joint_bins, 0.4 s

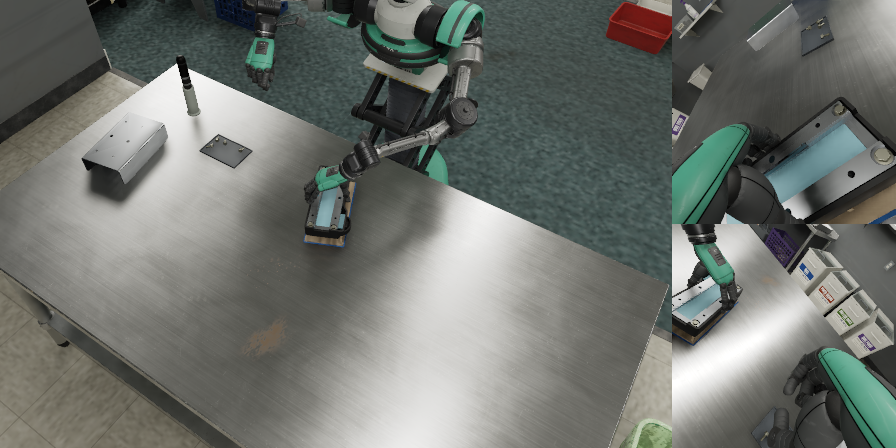R joints 101 60 -64 112 80 -81 29, 540 -183 261, 0 0 -100, 93 38 0, 7, tips 17 31 106, 18 63 108, 6 43 74, -10 40 66, -22 40 59. L joints 82 27 -56 60 86 -72 -43, 670 120 81, 0 0 -100, -41 91 -1, 93, tips 15 8 124, 21 -100 125, 4 -101 125, -12 -101 122, -27 -94 107. Torso joints 169. Base. Camera 1605 781 1349, -52 -36 -77, -56 83 -1

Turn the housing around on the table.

128 128 128 128 128 128 128 19 128 128 128 128 128 128 128 128 128 128 128 128 128 128 128 133 119 125 106 144 116 88 207 128 128 128 128 128 128 128 128 128 128 128 128 128 128 128 128 128 128 128
